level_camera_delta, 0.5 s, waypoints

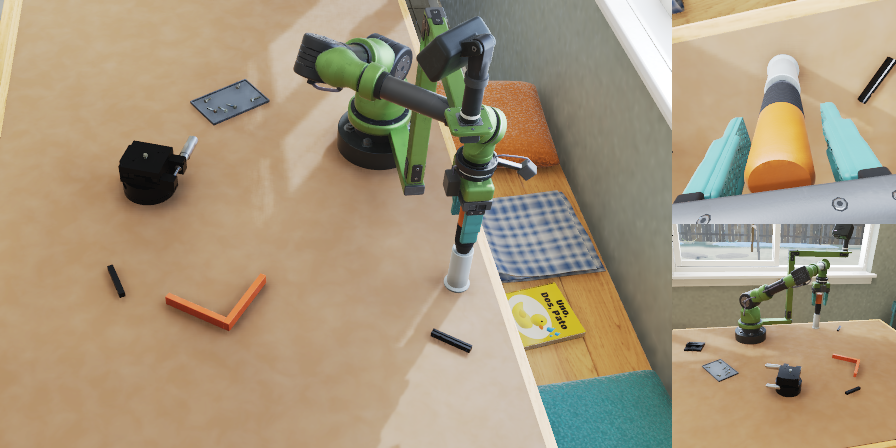R 276 1193 1223, 0 100 0, 14 1 -99, 60. Camera 1354, 3 70 71, 100 -4 0

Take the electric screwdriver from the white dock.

R508501501500500500500
